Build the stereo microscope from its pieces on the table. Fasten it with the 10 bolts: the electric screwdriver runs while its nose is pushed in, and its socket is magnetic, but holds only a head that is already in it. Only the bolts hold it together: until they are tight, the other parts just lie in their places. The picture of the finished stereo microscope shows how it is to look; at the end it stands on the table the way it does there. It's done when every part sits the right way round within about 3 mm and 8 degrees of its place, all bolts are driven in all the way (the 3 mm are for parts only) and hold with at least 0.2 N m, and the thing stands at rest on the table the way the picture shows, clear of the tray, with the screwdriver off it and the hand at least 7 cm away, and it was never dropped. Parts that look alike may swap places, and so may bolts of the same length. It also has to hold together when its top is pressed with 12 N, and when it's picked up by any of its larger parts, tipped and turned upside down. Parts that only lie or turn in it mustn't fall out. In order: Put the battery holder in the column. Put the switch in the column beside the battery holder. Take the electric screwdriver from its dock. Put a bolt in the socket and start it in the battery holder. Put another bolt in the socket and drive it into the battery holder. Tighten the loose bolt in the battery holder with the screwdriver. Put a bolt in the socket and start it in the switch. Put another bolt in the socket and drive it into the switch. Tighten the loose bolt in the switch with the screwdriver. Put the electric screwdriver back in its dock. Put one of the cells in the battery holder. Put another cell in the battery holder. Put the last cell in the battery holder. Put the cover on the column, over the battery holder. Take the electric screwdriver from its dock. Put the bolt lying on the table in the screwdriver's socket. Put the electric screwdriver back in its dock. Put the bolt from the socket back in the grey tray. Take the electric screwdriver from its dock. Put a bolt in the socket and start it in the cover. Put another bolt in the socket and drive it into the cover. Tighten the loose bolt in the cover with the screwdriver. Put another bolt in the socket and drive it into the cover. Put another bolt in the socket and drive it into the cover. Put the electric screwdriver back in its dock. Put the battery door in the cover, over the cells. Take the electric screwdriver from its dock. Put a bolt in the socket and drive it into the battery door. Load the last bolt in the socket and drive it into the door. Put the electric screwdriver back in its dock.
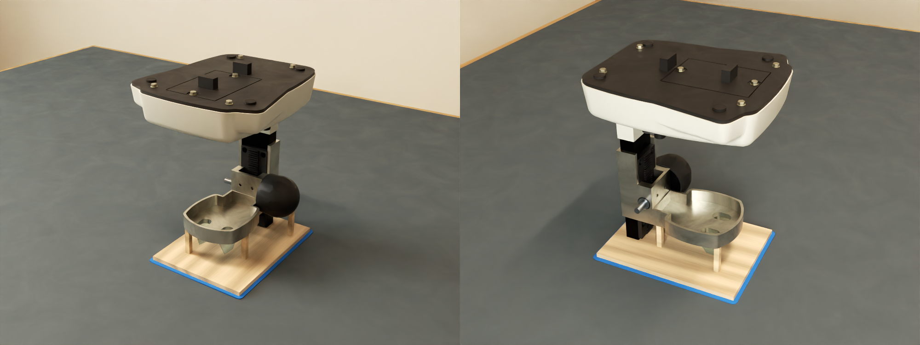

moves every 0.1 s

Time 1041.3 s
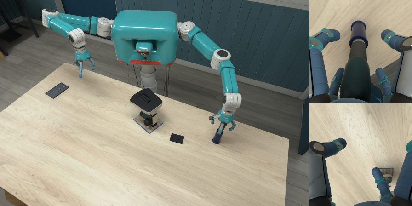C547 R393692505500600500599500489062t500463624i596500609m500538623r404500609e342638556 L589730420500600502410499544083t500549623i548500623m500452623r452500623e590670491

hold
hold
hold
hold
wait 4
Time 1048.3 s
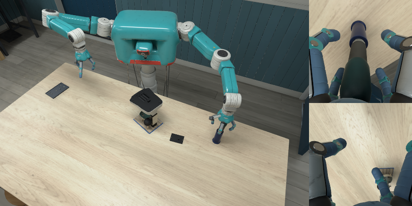C547 R393692505500600500599500489062t500463624i596500609m500538623r404500609e342638556 L589730420500600502410499544083t500549623i548500623m500452623r452500623e590670491

hold
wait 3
L501500500500500501500
L502500499499500502500
L502500499
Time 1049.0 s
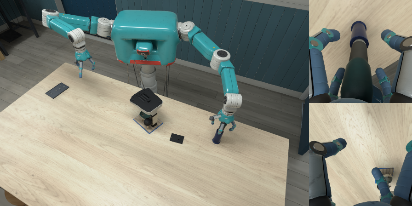C547 R393692505500600500599500489062t500463624i596500609m500538623r404500609e342638556 L589730419499600502410498544083t500549623i548500623m500452623r452500623e590671490

hold
L501499501
hold
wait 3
L500500500
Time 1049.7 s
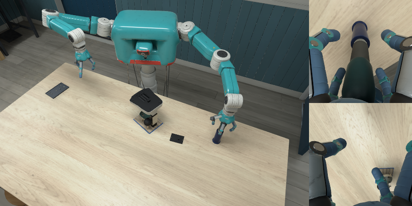C547 R393692505500600500599500489062t500463624i596500609m500538623r404500609e342638556 L589731419498600502410498544083t500549623i548500623m500452623r452500623e589671490

L500503500
L500504501
L500504501
L500504501
